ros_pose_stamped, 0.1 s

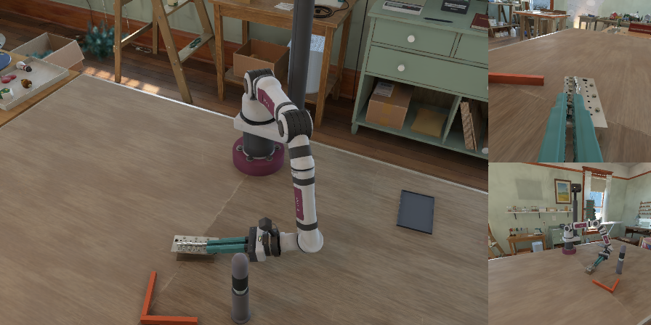R 422 70 824, 37 -91 -19, -93 -38 -1, 6. Camera 989 457 1718, -66 -34 -67, -45 89 -1
pose: {position: {x: 0.4216, y: 0.0698, z: 0.8237}, orientation: {x: 0.639, y: -0.432, z: 0.530, w: 0.352}}
gripper: {position: 0.0061}

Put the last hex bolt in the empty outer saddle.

pose: {position: {x: 0.4215, y: 0.0698, z: 0.8238}, orientation: {x: 0.639, y: -0.432, z: 0.530, w: 0.352}}
gripper: {position: 0.0211}
